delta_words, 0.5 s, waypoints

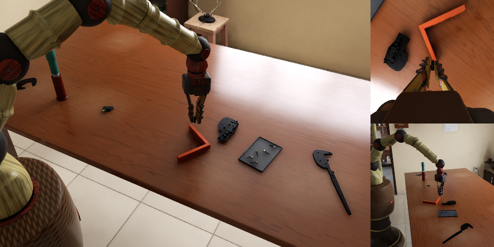R 36 833 1021, -1 100 0, -98 -1 -20, 11. Base. Camera 901, 0 65 76, 100 0 0

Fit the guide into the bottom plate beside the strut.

R right 117 down 3 near 18 cw 33 tipright 1 close 4
